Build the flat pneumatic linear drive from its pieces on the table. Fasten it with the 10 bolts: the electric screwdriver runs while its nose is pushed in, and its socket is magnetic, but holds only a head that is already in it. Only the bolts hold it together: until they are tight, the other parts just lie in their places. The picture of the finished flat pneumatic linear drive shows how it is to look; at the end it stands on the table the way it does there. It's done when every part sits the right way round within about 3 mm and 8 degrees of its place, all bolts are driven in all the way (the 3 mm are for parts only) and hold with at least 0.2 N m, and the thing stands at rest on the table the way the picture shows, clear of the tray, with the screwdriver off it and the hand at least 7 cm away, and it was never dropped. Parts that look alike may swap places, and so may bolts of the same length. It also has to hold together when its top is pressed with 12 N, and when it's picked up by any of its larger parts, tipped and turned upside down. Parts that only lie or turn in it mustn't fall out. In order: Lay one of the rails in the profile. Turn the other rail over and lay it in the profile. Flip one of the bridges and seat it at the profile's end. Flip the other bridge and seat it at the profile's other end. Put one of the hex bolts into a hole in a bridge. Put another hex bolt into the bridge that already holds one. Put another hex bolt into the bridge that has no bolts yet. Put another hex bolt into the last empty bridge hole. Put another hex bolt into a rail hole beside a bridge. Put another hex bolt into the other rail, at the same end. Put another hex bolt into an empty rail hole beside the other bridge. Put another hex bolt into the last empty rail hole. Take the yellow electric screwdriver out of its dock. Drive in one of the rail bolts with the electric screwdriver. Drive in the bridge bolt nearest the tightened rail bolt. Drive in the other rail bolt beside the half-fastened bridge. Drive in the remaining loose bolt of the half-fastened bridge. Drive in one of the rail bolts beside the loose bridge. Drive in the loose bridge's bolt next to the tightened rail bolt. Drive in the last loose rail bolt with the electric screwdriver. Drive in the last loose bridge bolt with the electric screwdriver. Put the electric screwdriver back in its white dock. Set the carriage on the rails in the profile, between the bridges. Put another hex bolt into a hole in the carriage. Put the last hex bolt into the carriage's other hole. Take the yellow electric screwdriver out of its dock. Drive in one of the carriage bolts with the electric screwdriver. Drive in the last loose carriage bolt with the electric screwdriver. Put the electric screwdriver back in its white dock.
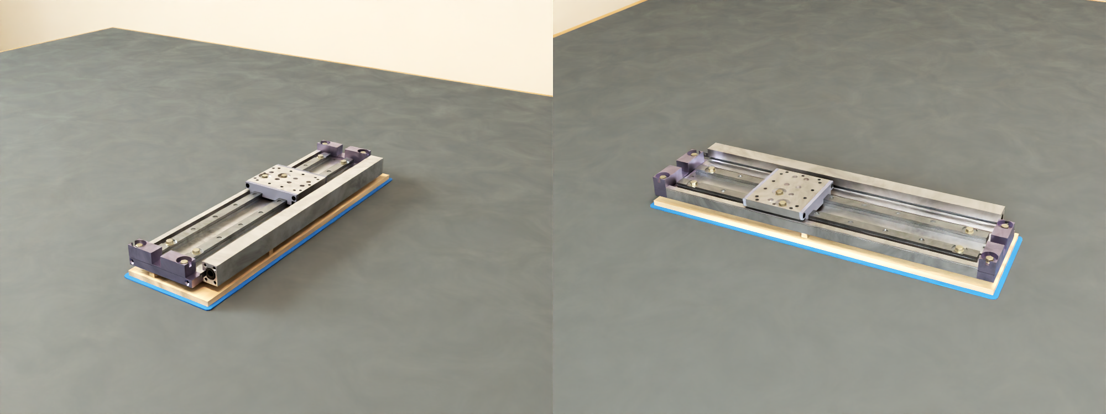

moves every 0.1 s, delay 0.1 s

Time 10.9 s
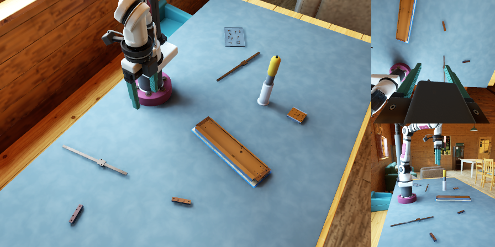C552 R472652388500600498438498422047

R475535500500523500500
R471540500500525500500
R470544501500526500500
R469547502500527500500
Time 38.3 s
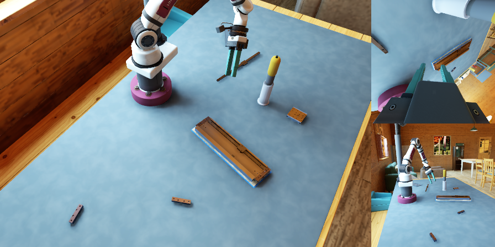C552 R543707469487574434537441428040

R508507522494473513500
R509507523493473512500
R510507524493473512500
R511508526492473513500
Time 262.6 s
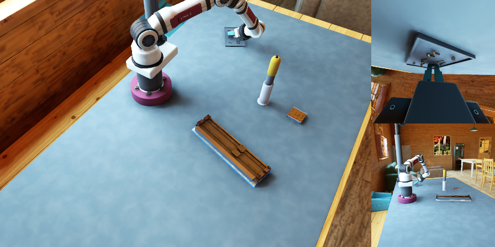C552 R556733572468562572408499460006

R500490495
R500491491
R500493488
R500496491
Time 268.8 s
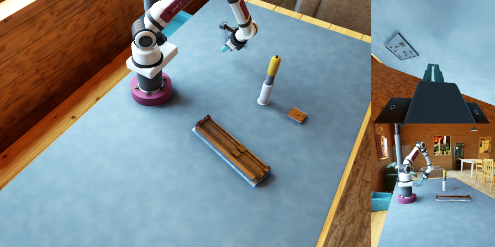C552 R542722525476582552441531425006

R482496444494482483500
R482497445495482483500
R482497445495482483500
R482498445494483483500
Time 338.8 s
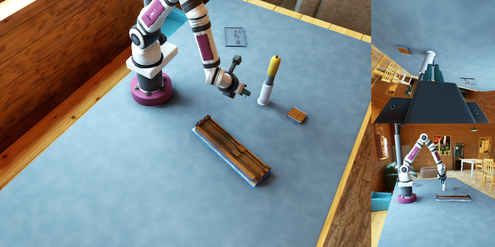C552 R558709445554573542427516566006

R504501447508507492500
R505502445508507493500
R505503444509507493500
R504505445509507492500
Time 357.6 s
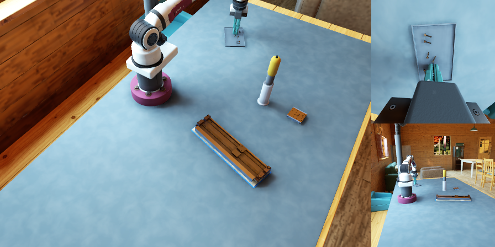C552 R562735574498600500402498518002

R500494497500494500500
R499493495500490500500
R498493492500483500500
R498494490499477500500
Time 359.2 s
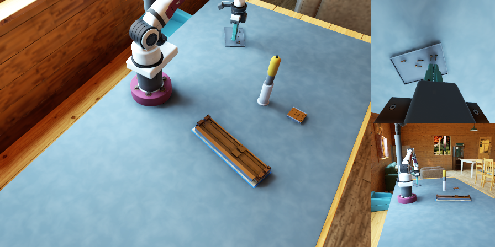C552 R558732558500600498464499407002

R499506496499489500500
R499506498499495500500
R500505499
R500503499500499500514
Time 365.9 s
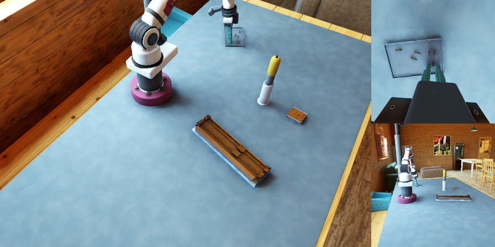C552 R553734557514599495477498403011

R500502500500500500488
hold
hold
hold
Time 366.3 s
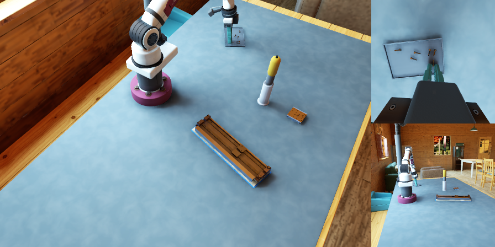C552 R553735557514599495477498403006

R500500500
R500498500
R500495499
R501491493
R503490486
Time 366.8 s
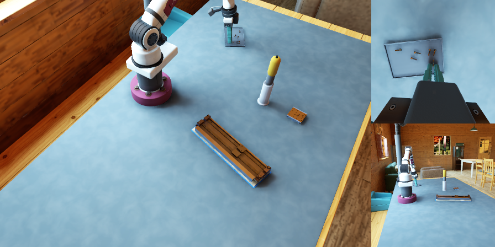C552 R553734556514599495477498403006

R505492477
R506494472
R504496481
R501499493
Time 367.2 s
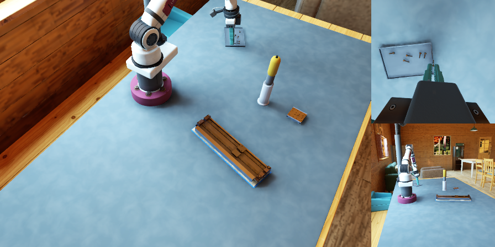C552 R555730548515599496477499403006

R500500499
hold
hold
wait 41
R499499496500499502500
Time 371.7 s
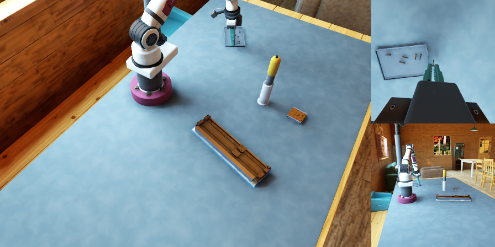C552 R556730546514599495477498403006

R497497491499498504500
R493495481497496507500
R490493470495493510500
R488491460494491514500
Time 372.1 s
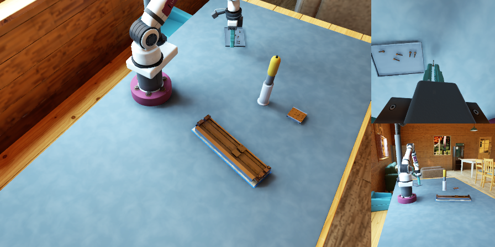C552 R554729540508599493482495402006

R486490452493488517500
R484491447492487518500
R484492444491487519500
R484492444490487519500
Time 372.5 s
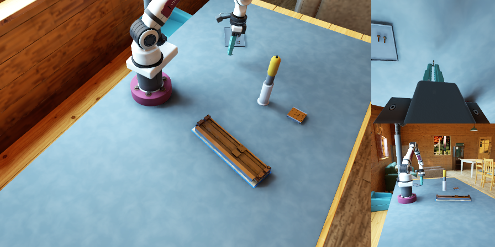C552 R548725520487598484501484401006

R483493445490487520500
R482493444491486520500
R483492443491486520500
R483492443491486519500
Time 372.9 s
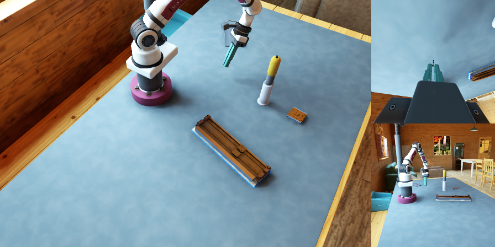C552 R540721494463587467528476407006

R483494444490486519500
R483495444490486519500
R484495444490486519500
R485496443491486519500
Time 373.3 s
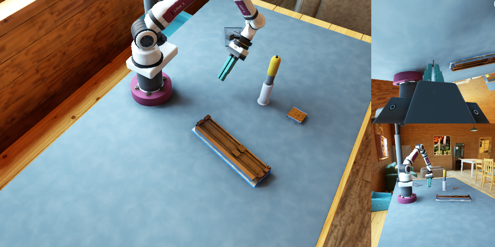C552 R534719474452573451549476416006

R485497443491486519500
R486498444491486519500
R487499445491485519500
R488502448492486518500
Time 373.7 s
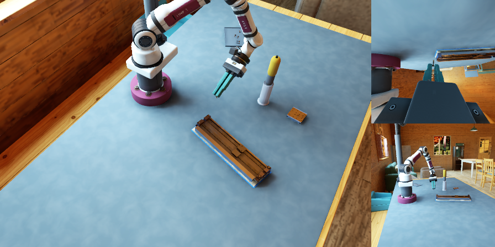C552 R528718450445552434569484430006

R490506453492487517500
R492509461494489514500
R494510472495492510500
R497510483497495505500
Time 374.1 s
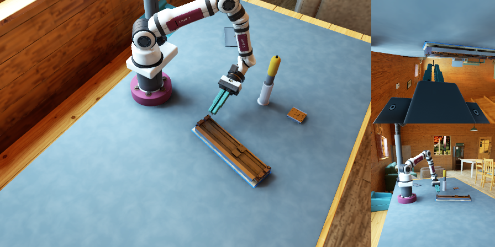C552 R524721432447533422582495443006

R499509492499497502500
R500506497
hold
hold
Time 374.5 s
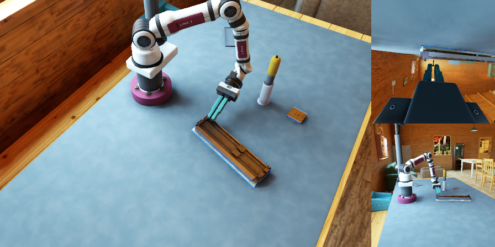C552 R523724429449530419584497446006

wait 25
R501502501
R502504501
R502505500
R501504500
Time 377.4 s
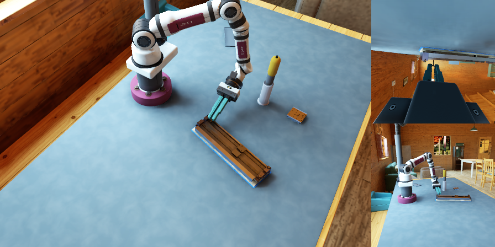C552 R524724429449530419584497446006

R500504500
R500504500
hold
hold
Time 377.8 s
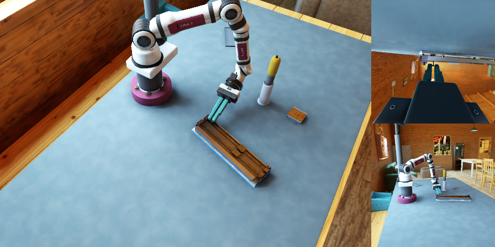C552 R524726429449530419584497446006

hold
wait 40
R500500500500500500514
R500500500500500500504
hold
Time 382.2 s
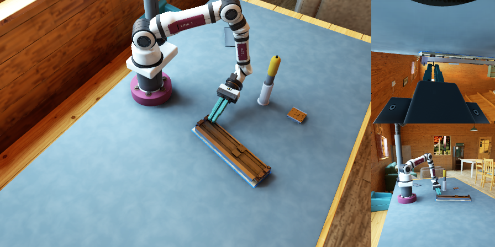C552 R524726429449530419584497446006

hold
R500499500
R501496501
R502492504501500500500
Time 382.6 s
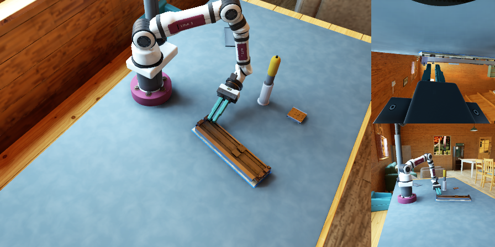C552 R524726429449530419584497446010

R504489512503499499500
R506487521505499498504
R510488531508499496500
R513490539510498495500
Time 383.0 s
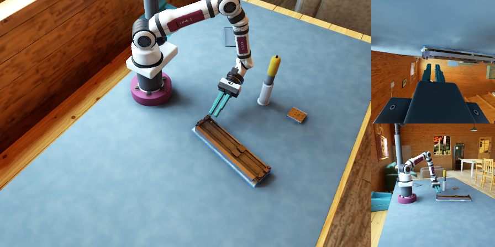C552 R526722434450534420584498447014

R515493547512498494497
R516496551513498494500
R517497553514498494500
R516499554514498493500
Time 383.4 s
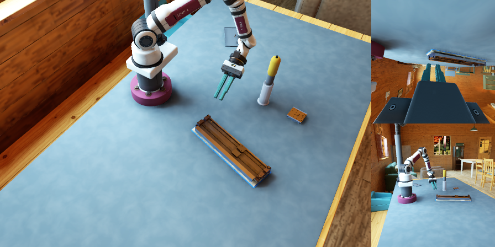C552 R531719452457550425586499450011

R516500554514499493500
R516501554514499494500
R516502555514498494500
R516504555515498493500
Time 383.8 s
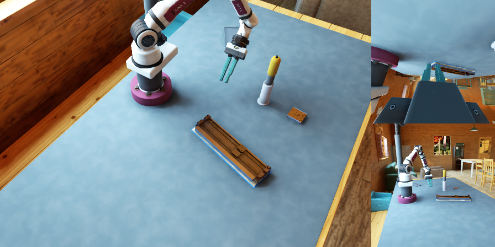C552 R538718475465568435588500452011

R516504555515498493500
R517504556515498493500
R517505557515498493500
R517506557515498493500
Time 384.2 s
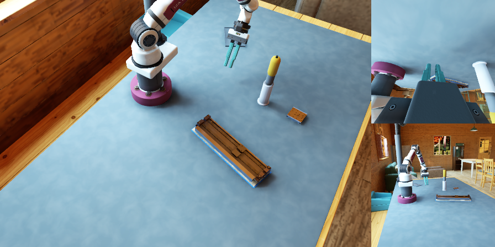C552 R544720498474582449590501456011

R517506557514497493500
R517506557514497493500
R517506557515498493500
R517507556515498493500
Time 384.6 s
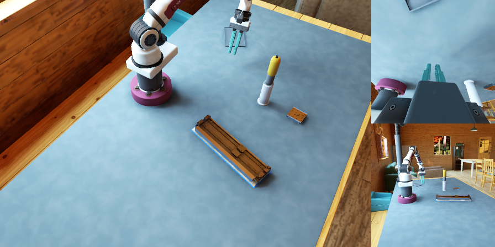C552 R551722522484592465592500460011

R517508556515498493500
R517509555515498493500
R517510553515498493500
R516511549514497493500
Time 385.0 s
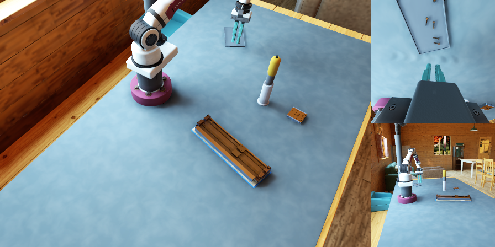C552 R558725545493598483593500463011

R514513540511498494500
R510513529508499496500
R506510517505499498500
R504507508503500498500
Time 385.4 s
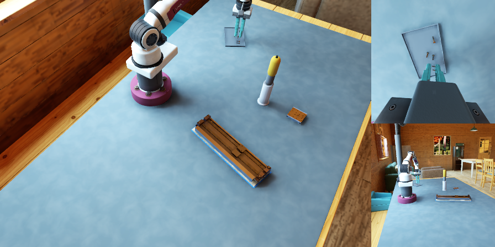C552 R563730561501600497594498465011

R502504503502500499500
hold
R500500500
hold
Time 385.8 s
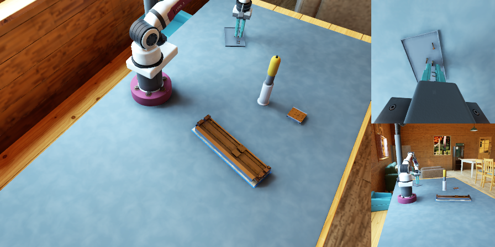C552 R564732564502600500594498466011

hold
hold
hold
hold
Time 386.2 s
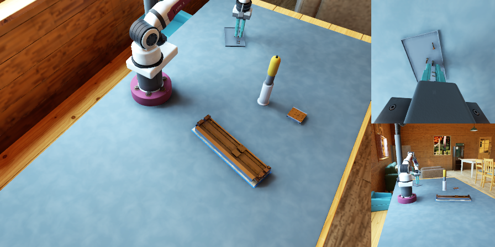C552 R564731564502600500594498466011

hold
hold
hold
hold
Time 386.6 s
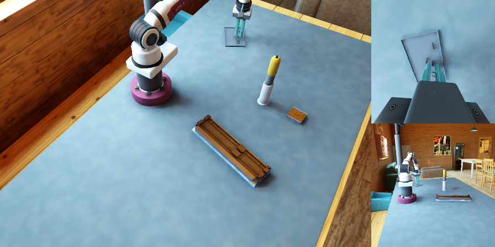C552 R564731564502600500594498466011

hold
hold
hold
hold
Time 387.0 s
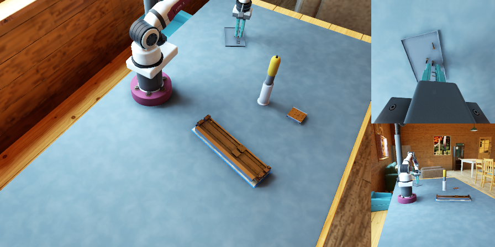C552 R564731564502600500594498466011

hold
hold
hold
hold
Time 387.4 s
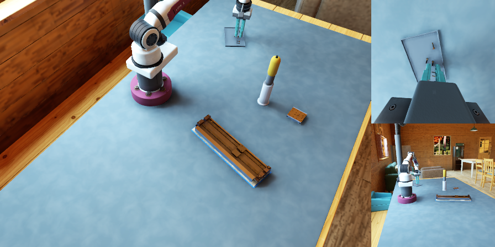C552 R564731564502600500594498466011

R500501500500500500503
R499502500
R499503499
R499503499500501500497
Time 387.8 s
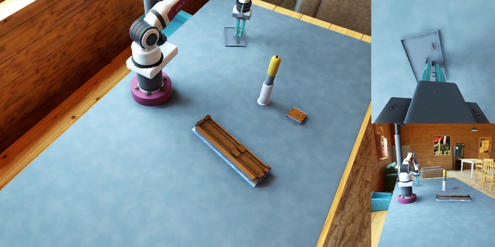C552 R563732564502600500594498466012

R500503500
R500504500
R500505500
R500505500
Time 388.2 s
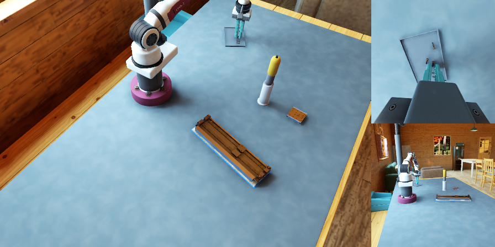C552 R563733563502600500594498465008

R500504500
hold
R500502500500500500492
hold
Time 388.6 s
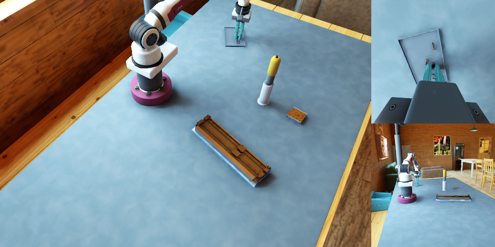C552 R563735563502600500594498465008

hold
R500501500
hold
hold
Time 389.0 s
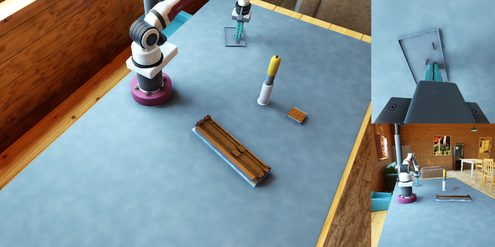C552 R563735563502600500594498465001

hold
hold
hold
hold
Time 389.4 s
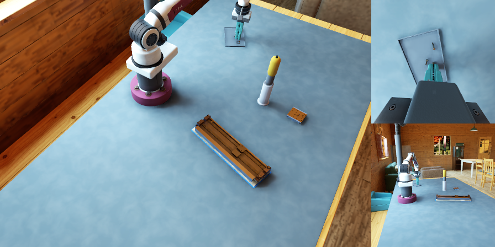C552 R563735563502600500594498465002

hold
R500500500500499500500
R500498499
R499496499500497500500
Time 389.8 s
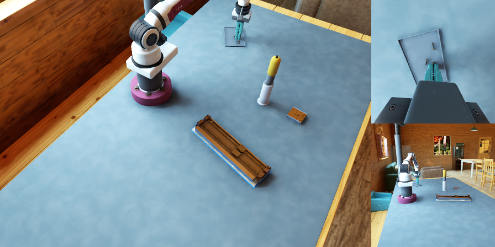C552 R563735563502600500594498465002

R498494498500492500500
R497494497500486500500
R496494495500480500500
R494495494500476500500
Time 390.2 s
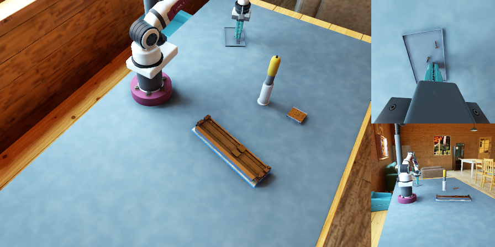C552 R563733563502600500597498476002

R493497493500473500500
R493499492499472501500
R493500492499471501500
R492501492500472500500
